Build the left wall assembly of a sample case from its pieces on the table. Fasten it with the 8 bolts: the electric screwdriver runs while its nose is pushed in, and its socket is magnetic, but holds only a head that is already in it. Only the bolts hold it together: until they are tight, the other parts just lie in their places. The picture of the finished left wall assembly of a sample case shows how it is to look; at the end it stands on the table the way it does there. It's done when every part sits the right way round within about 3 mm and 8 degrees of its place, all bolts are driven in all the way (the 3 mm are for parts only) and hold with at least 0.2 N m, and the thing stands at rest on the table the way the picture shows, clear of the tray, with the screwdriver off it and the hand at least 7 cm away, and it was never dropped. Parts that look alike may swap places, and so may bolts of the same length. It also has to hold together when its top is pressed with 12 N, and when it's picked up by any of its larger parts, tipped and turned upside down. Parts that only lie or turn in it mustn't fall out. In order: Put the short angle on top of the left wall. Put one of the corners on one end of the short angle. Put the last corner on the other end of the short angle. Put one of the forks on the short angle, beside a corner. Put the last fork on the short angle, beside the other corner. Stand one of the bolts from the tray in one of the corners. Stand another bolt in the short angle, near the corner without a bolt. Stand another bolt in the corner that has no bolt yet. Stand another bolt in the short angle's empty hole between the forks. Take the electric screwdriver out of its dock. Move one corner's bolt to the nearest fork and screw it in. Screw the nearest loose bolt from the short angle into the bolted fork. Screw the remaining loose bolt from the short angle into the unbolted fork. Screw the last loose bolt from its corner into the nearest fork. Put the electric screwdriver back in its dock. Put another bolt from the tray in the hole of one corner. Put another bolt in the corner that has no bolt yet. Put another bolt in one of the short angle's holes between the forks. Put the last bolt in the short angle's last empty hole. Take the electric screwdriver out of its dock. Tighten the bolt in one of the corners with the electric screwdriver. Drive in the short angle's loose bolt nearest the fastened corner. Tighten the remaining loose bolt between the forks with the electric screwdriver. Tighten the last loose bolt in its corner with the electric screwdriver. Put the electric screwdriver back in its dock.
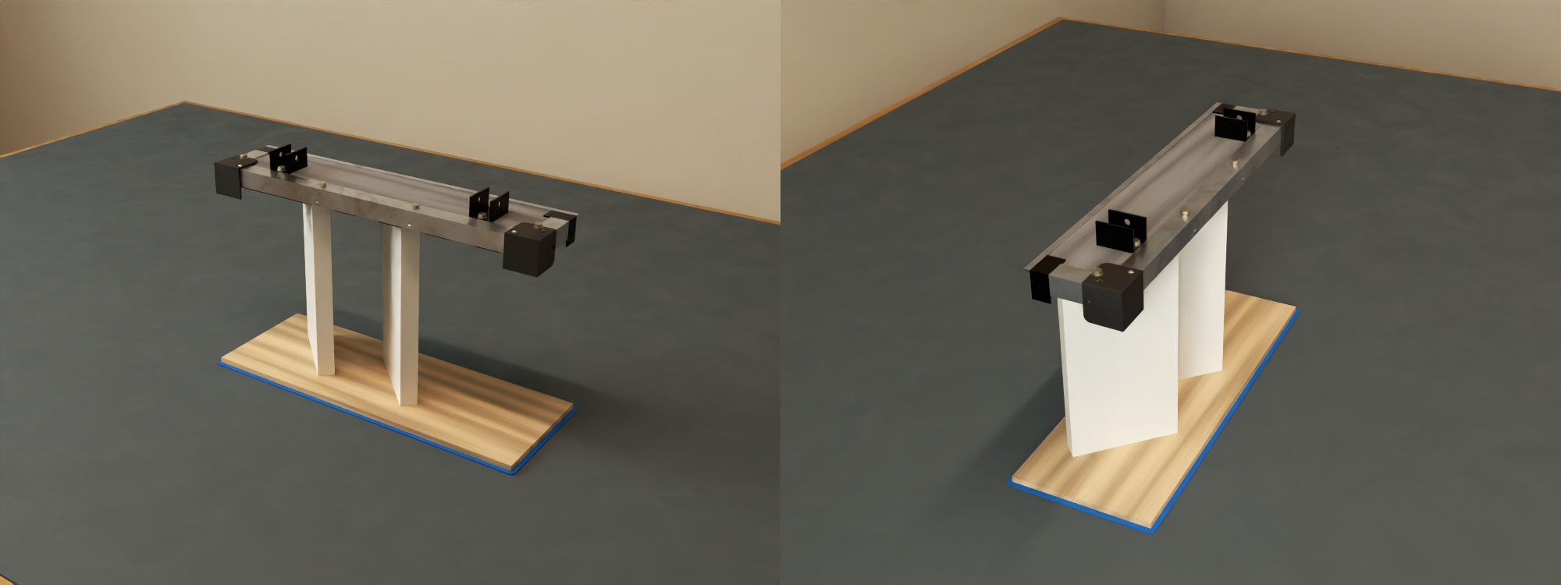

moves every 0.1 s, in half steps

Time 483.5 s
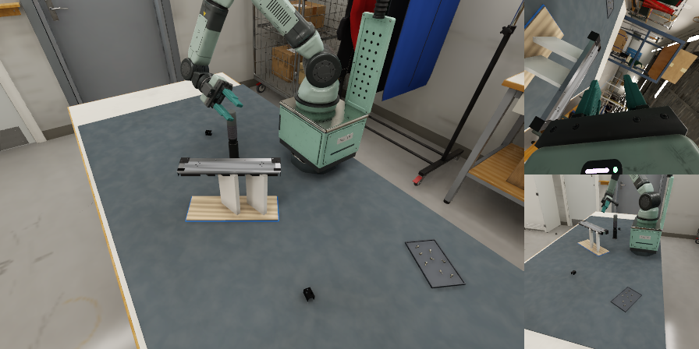C540 R478605449560531426560421515043e487518493

R407518573496518541500
R414526578498516540500e496506549
R422532584499516538500
R430540584502514536500
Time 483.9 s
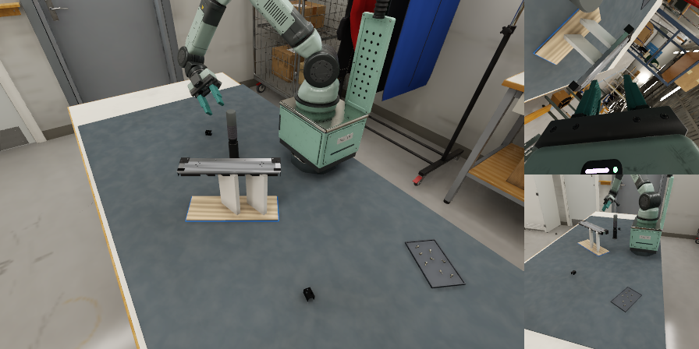C540 R462609463543543420578438509043e486520503

R435548589507512534500
R443552586507510532500
R450556588508508530500
R456562591508508527500
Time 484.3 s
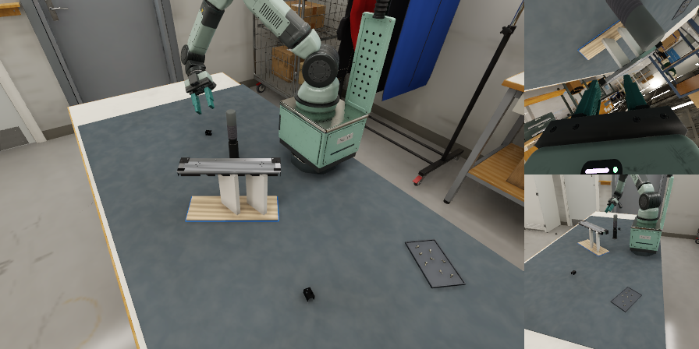C540 R448622484524555420592461500043e483525511

R460566596510506526500e485538552
R468568593510506523500
R471570596512506522500
R478572595513504521500
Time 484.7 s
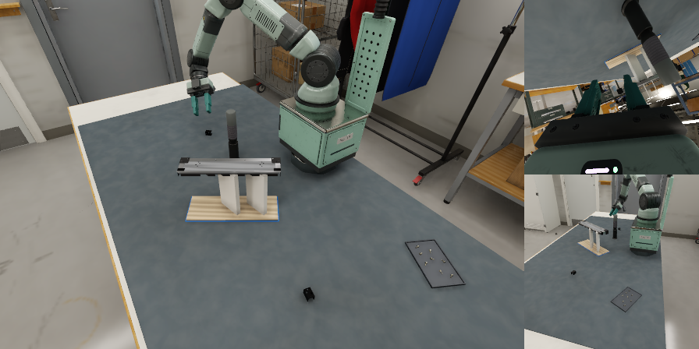C540 R442636504511563423597476494043e480534521

R482574597513504521500
R485574591513502518500
R490574587512502516500
R493578587513502515500e497556551
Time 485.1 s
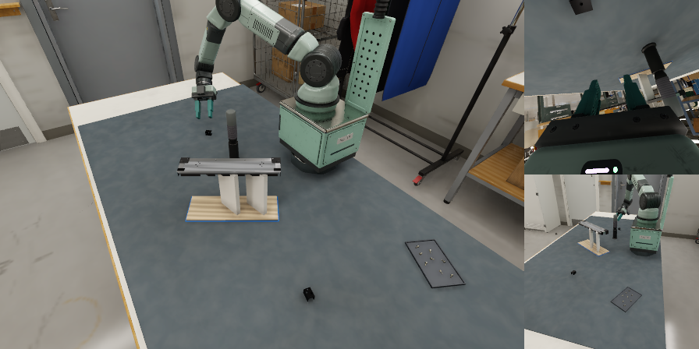C540 R439649520503570428599488492043e477544531

R496576585512502513500
R499576582512502513500
R504568567512502511500
R503556545510502508500
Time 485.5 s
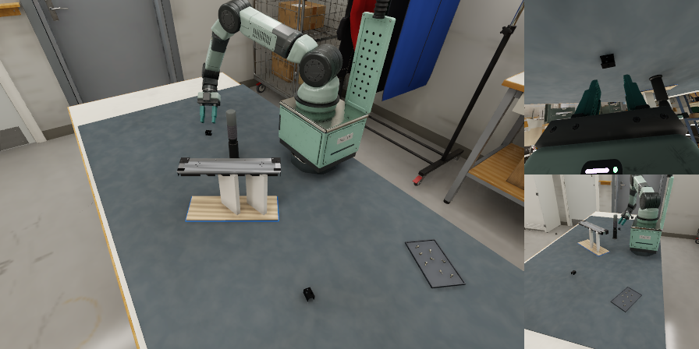C540 R439666537495576435599498490043e477556540

R502544523
R501534507
R500520497501500501500
R500512494
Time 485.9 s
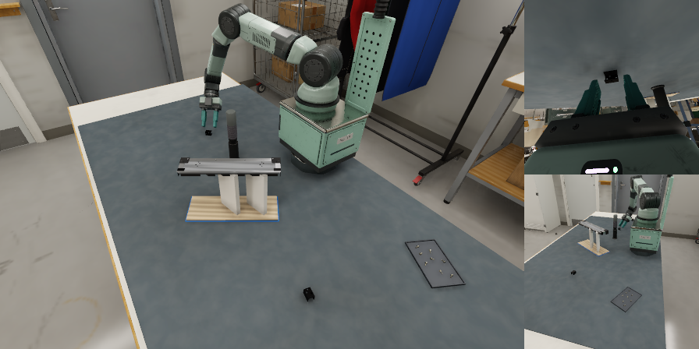C540 R439672539493576436599500489043e477561542

R500506494
hold
hold
hold
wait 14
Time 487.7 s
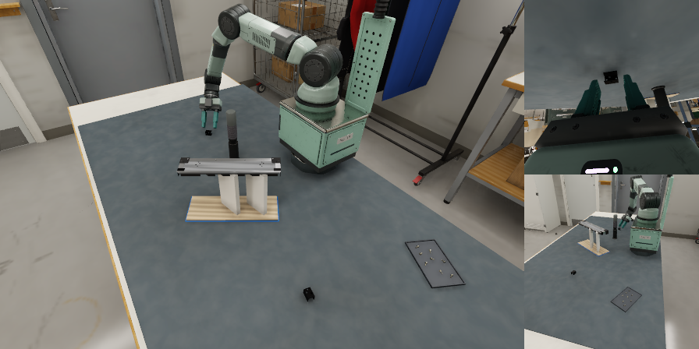C540 R439673538493577436599500489043e476561542

R500504500
R499510496500502500500
R497516494500504500500
R499516493500504500500
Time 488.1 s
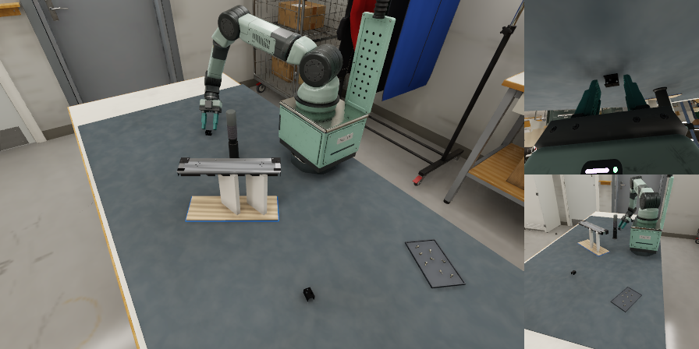C540 R439675538492577436599500488043e476563542

R499514496
R499510496500502500500
R497506497
hold
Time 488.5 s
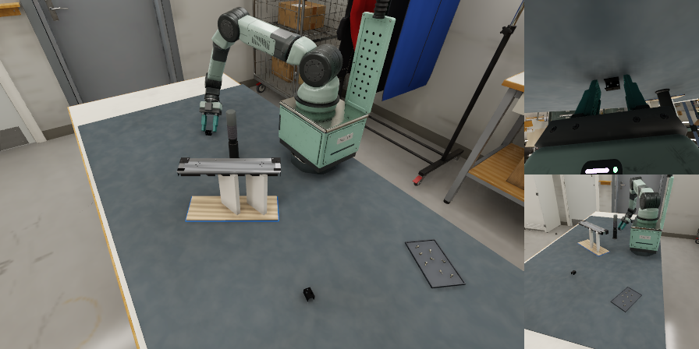C540 R438677537492577436599500487043e476564542

R500502500
R500500500500500500460
R500500500500500500460
R500500500500500500460
hold
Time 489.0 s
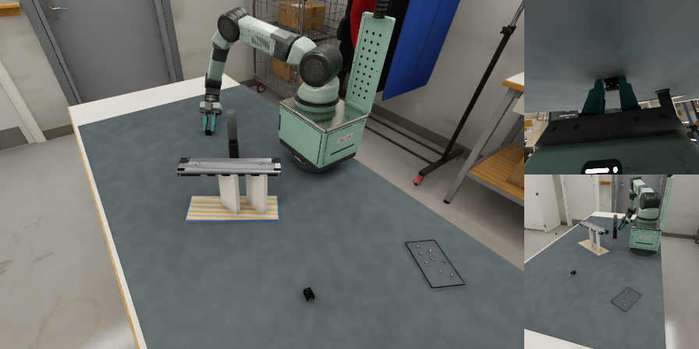C540 R438677537492577436599500487028e476564542

R500500500500500500472
R500500500
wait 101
R500492500
R500482500e507486505
R497466494503500500500
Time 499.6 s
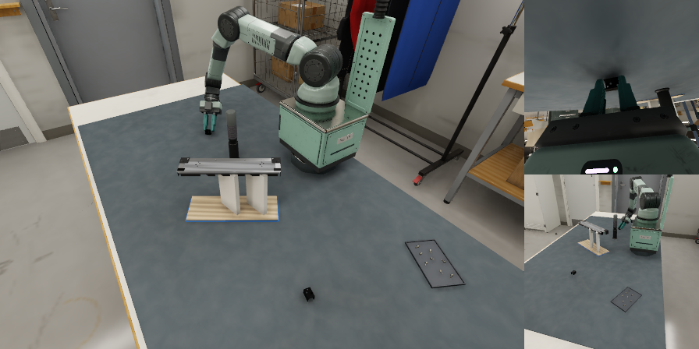C540 R438675537492577436599500487026e476563542

R497452484507500502500
R493438466514498506500
R490428447522498510500
R485422433526498511500
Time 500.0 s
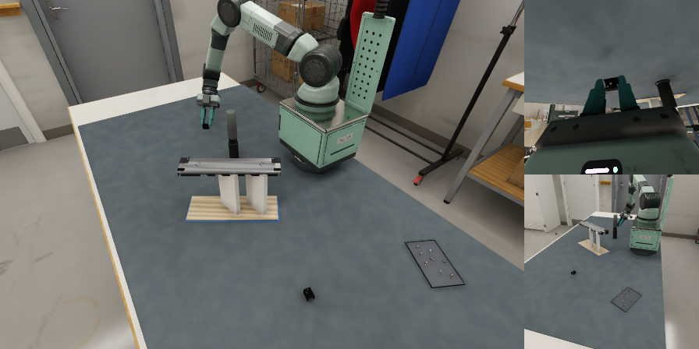C540 R437665532489580442599504487026e478547534

R485420427528500513500
R488424424529502514500
R491426422528504516500e548402425
R493426417526508517500
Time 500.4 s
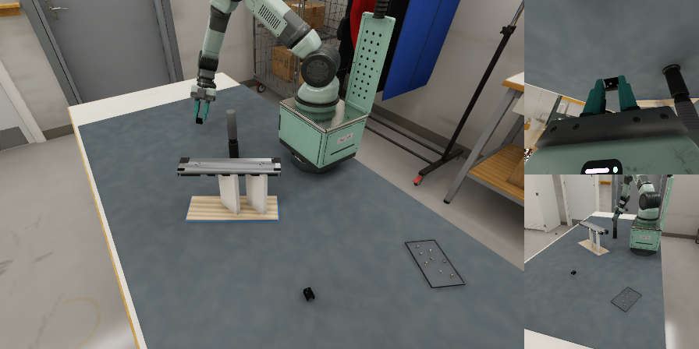C540 R435649517480589459598516489026e485525517

R494428422523512517500
R496426415525514518500
R503428414525518518500
R510434418520520517500
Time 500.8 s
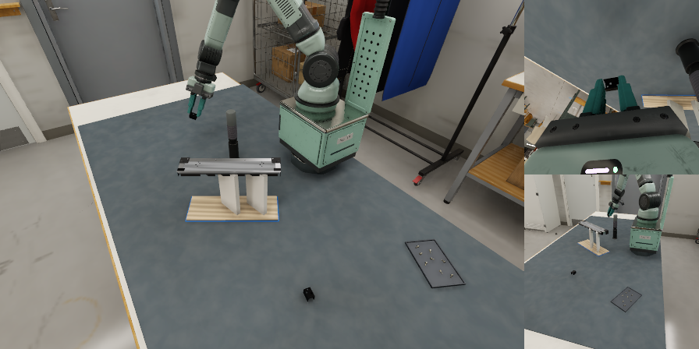C540 R434632498464591480593533483026e498510503

R512440424519522515500
R512444430518524514500e560464429
R515452436514524512500
R516456437512524511500
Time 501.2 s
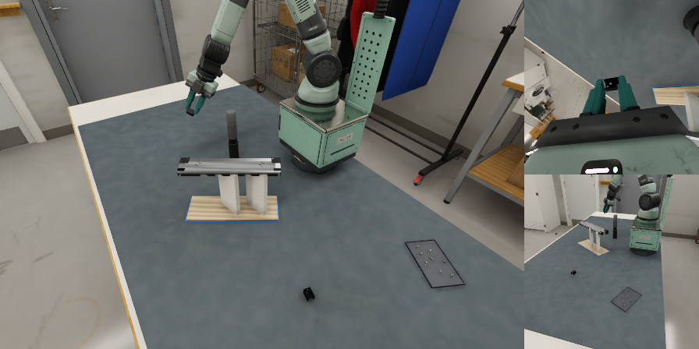C540 R437622485454589496586544474026e511502490

R523460436512530508500
R532460425512538505500
R543460416512546505500
R551464411511552501500
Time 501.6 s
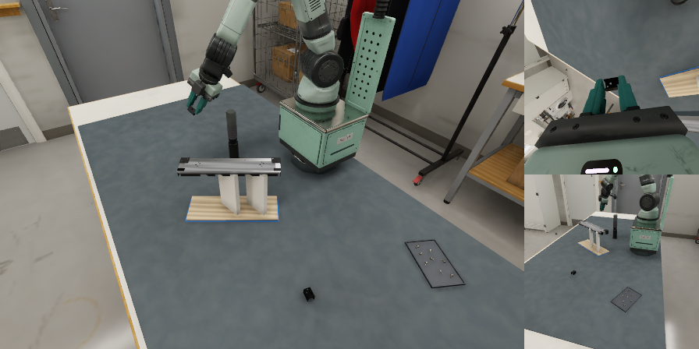C540 R442613471450586515576551459026e519499481

R560474414510554493500
R565486420506556486500
R569496421504556480500
R567502428500554476500
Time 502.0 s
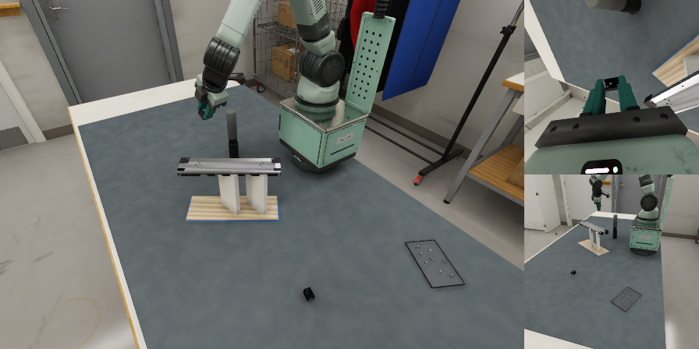C540 R457608452469586539556550434026e517502472

R567508431497554470500
R565512441495550467500
R567514445492548464500
R566516448491546460500
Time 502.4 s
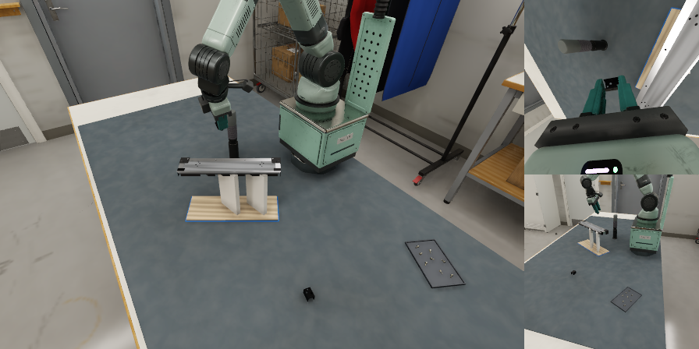C540 R472610439503591542539538416026e510507465

R566520451488542457500
R563522457488538457500
R562524458484538455500
R560526459483536454500
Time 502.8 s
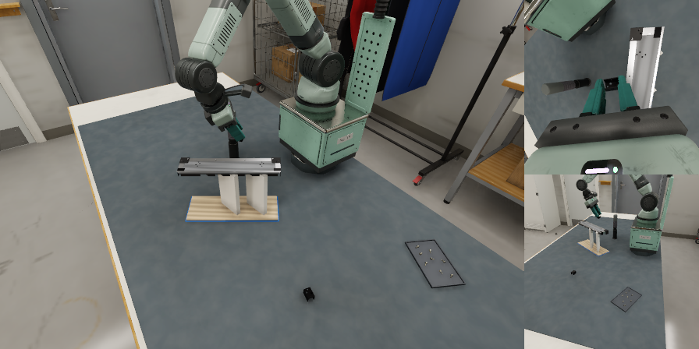C540 R486614429541586529523521405026e501513464

R559530461481534452500
R557534462483530454500
R547536471484526461500
R534538480486520470500
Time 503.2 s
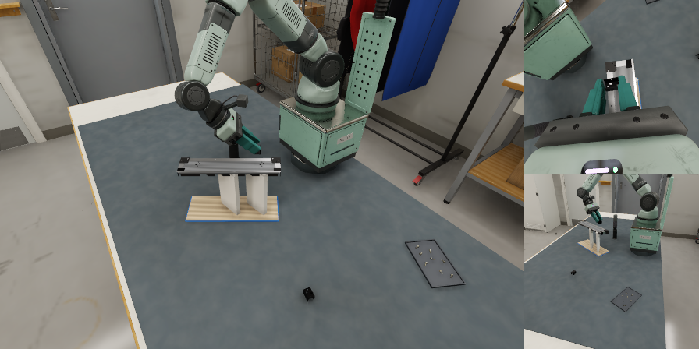C540 R498620421571570508506505400026e490521465

R519536488491514481500
R506530495
R500522500499502499500
R496514501
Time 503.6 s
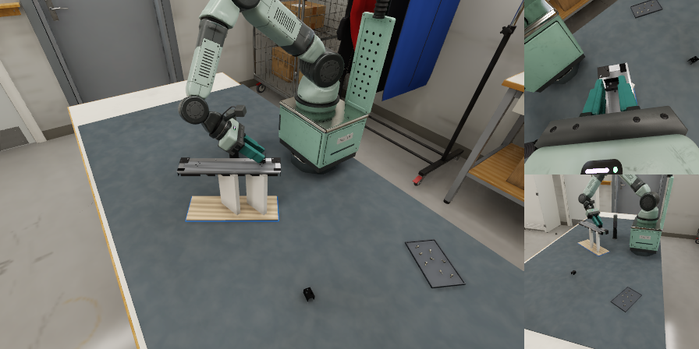C540 R501626420577564501500501400026e485527465

R499510501
hold
hold
hold
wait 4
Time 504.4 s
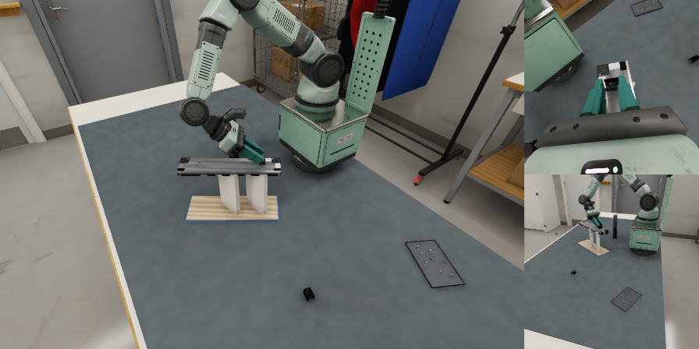C540 R501627420577564501500501400026e484528465

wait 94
R500502500
R499504501
R497506500499500501500
R497506500
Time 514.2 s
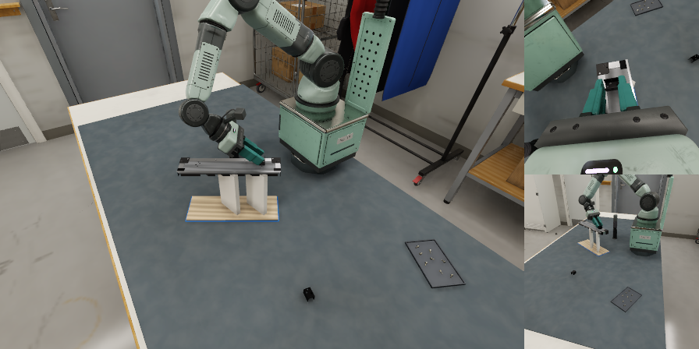C540 R500628420576565500500500400026e484528465

R500506500
R500506500
hold
R500502500e494504505
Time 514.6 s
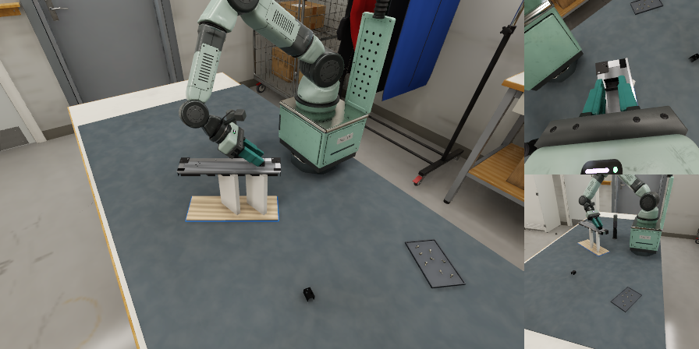C540 R500629420576565500500500400026e484529465

R500502500
R500504500
R500504500
R500506500
hold
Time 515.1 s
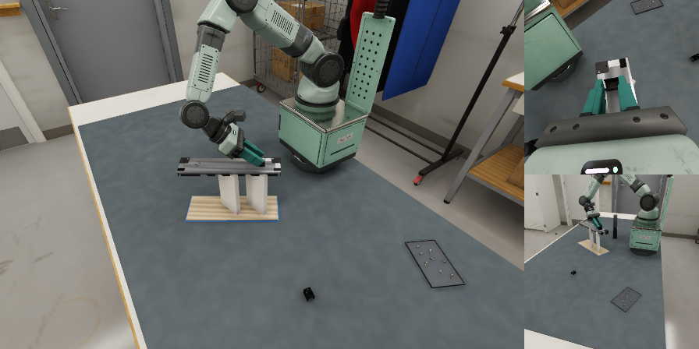C540 R500629420577564500500500400026e483529465

R500500500
hold
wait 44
R500500500500500500515
R500500500500500500509
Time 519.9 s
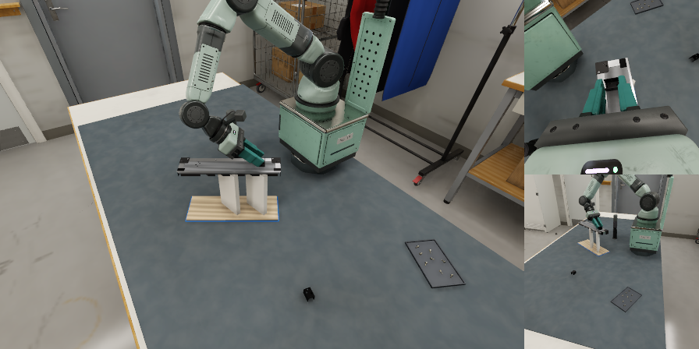C540 R500629420576565500500500400026e483529465

hold
hold
hold
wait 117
R497496500
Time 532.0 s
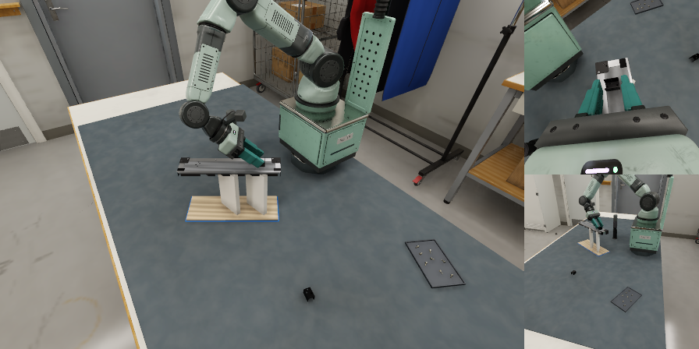C540 R500629420576565500500500400035e483529465

R494488500
R490478501
R486462499
R482456489496498501500
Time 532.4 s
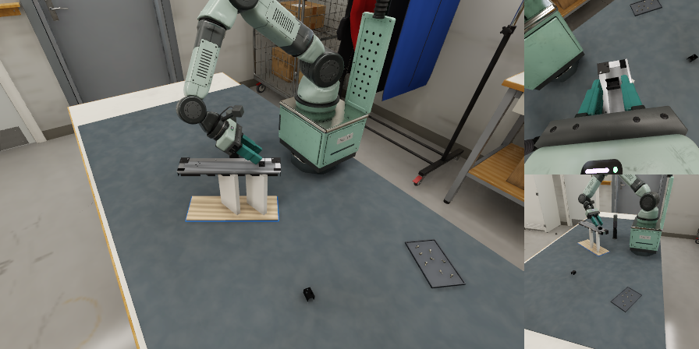C540 R498624420576565500500500400035e484527466

R481468464485490508500
R483486437477482516500
R487504414466474522500
R491518403460470525500
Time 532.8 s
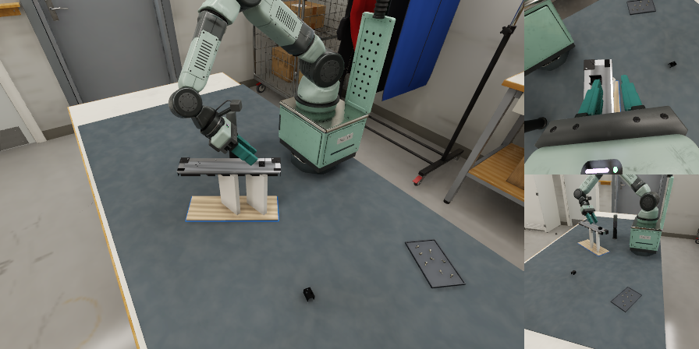C540 R495621408570572498513485402035e486526463

R497524401459468526500
R504528400459466526500
R511530399459466526500
R515536403459466526500
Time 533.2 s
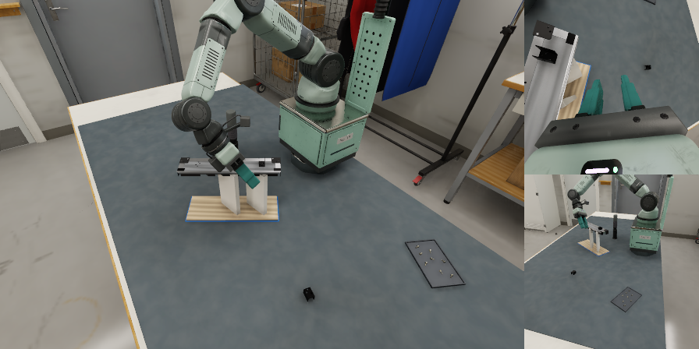C540 R496626388558581491539463416035e487531455

R518538406460466528500
R523542409460464528500
R528542418462464526500
R532542425463464528500
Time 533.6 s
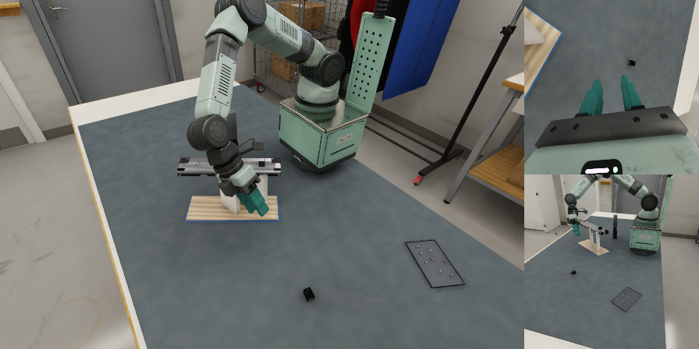C540 R500634370546587481565452441035e488537446

R538542431462464529500
R540544437462464529500
R544550444463464528500
R548554451464464529500
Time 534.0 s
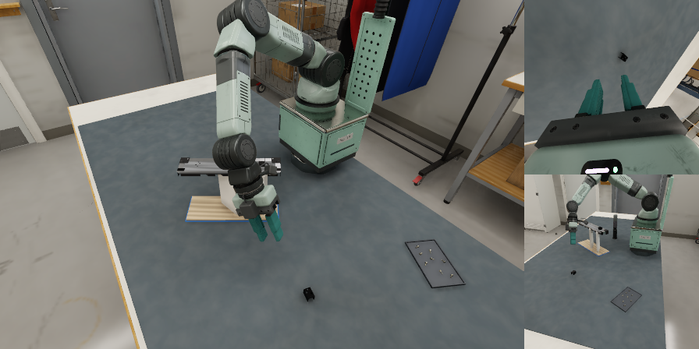C540 R508643356535588468586456474035e490541439

R552556459464464529500
R553556466464464532500
R552558472464464532500
R552558474466466531500
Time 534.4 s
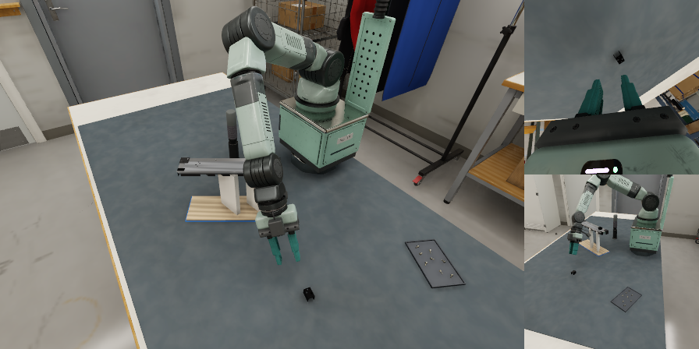C540 R519655349526585454596473506035e494547432

R552560477467466529500
R548554481470470527500
R536546486476478521500
R523538490484486515500
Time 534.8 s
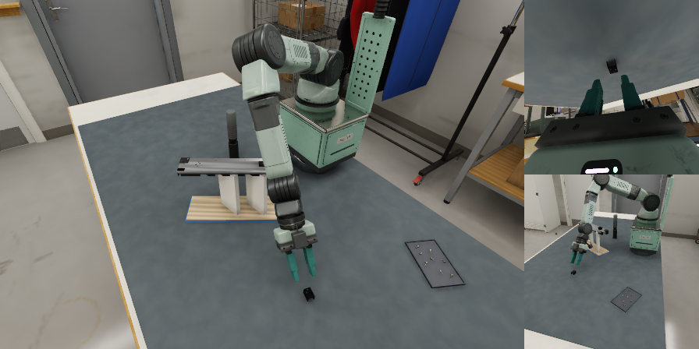C540 R529666345522578442595495530035e500553423

R512528489
R505518490497498503500
R505510493
R503508497
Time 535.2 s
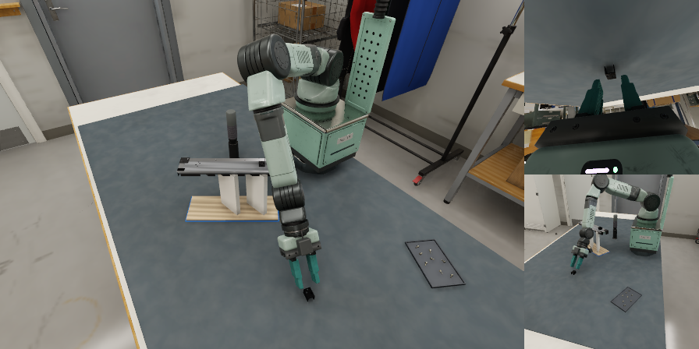C540 R531670343522577439594500534035e503557420

hold
hold
hold
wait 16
R500504497
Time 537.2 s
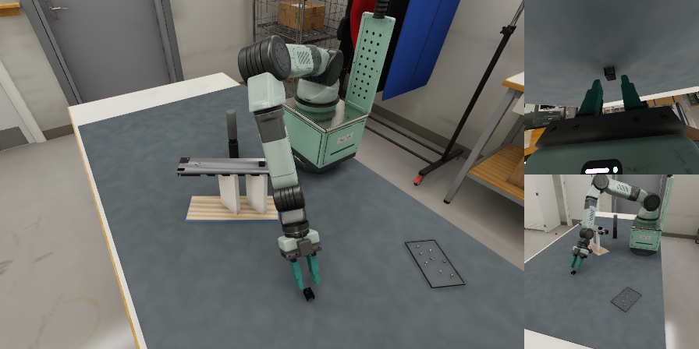C540 R531671343522577439594500533035e503557420

R500510494
R500516492
R502518490
R502518490
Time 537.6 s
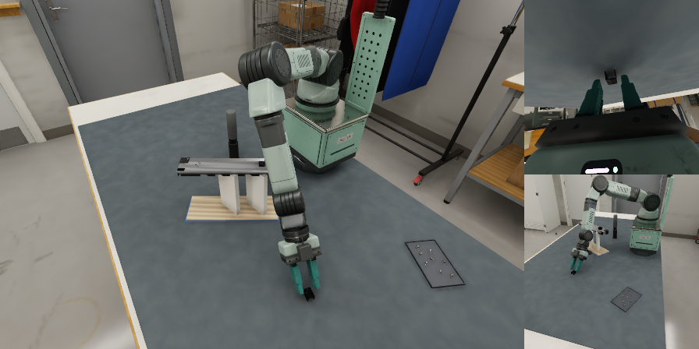C540 R531674341522577440594500533035e503560419

R503514492
R502510493
R502506496
hold
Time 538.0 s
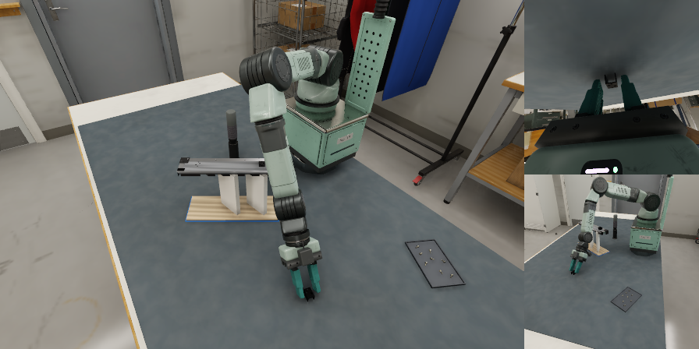C540 R531676340522577440594500533035e503563418

R500502500
R500500500500500500465
R500500500
hold
hold
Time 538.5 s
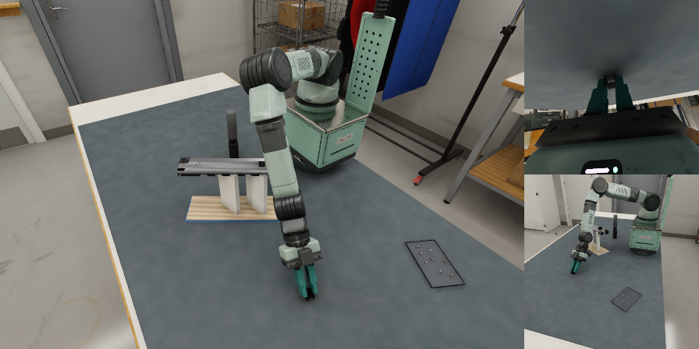C540 R531676340522577440594500533018e504563417

hold
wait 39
R500496500
R500488500
R501476504503498506500
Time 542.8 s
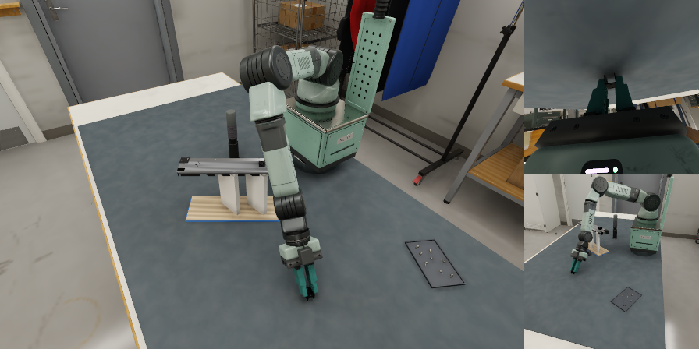C540 R531675340522577440594500533018e504562418

R502464509506494513500
R506462519513490526500
R506470530521486538500
R505474536525482545500
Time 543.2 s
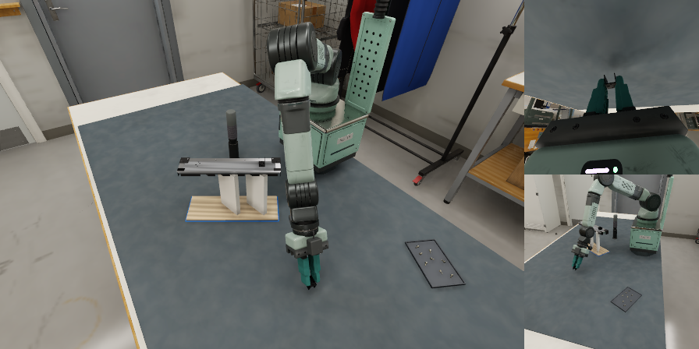C540 R532668344510586449590515542018e518549415

R501478537527480548500
R502482538529478550500
R502486538530478548500
R502490538532478544500
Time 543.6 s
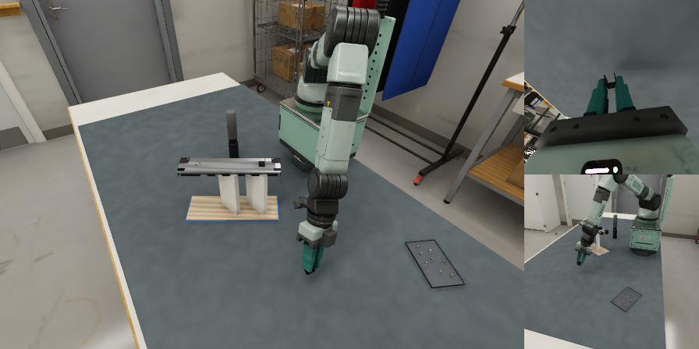C540 R532664352486593467573532560018e548540413

R502494538533478543500
R504500540536478543500
R502504538536478543500
R502506538539478543500
